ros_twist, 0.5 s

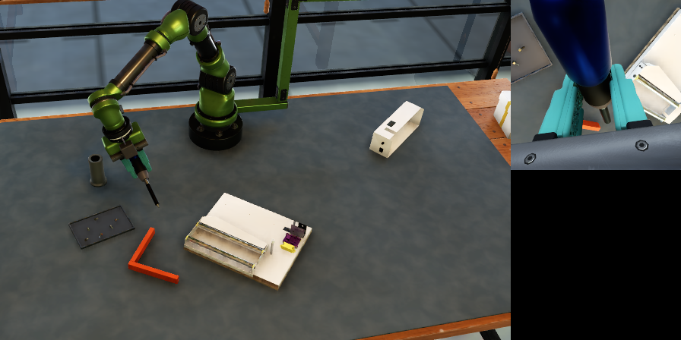R 313 -257 170, 3 32 -95, -18 93 31, 30. Camera 1477 -307 1243, -70 21 -68, 23 97 7

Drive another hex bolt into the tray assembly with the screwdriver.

twist: {linear: {x: 0.104, y: 0.178, z: 0.072}, angular: {x: 0.36, y: 0.44, z: -0.72}}
gripper: {position: 0.020}
